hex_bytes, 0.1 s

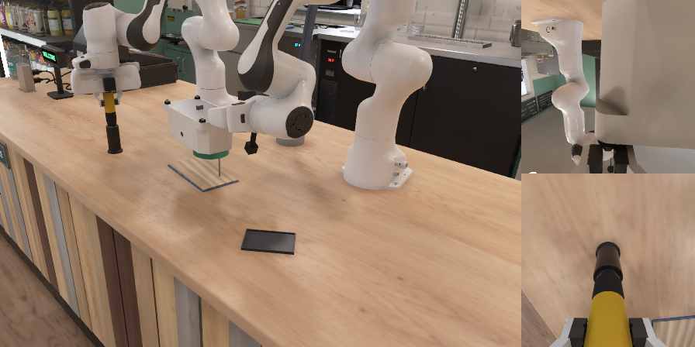R -462 380 1345, 0 100 0, 88 0 48, 32. L -57 332 1128, -52 16 84, -85 0 -53, 8. Camera 547, 1 42 91, 100 -2 0

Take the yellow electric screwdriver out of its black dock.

800800800800800800FFF800800800800800800B59
